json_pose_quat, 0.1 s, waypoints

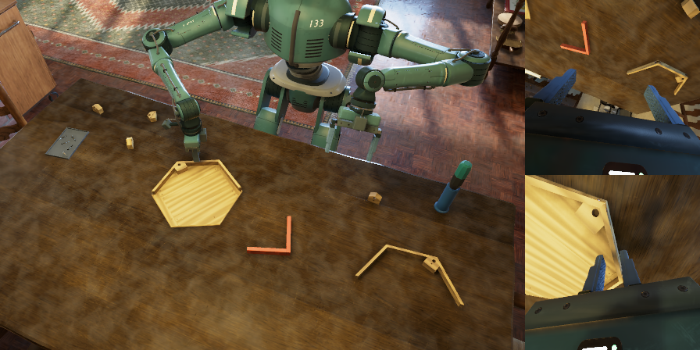R 449 -232 62, 0 0 -100, -90 -44 0, 25. L 430 275 265, 50 0 -87, -23 97 -13, 110. Base. Camera 1258 350 1111, -59 -24 -77, -38 92 0
{"right": {"position": [0.449, -0.232, 0.062], "rotation": [0.001, -0.847, 0.531, 0.002], "gripper": 0.025}, "left": {"position": [0.430, 0.275, 0.265], "rotation": [0.256, -0.127, 0.958, -0.034], "gripper": 0.110}, "base": [0.000, 0.000, 0.000]}

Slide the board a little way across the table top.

{"right": {"position": [0.447, -0.232, 0.031], "rotation": [0.002, -0.850, 0.526, 0.000], "gripper": 0.021}, "left": {"position": [0.429, 0.275, 0.265], "rotation": [0.254, -0.126, 0.958, -0.031]}}
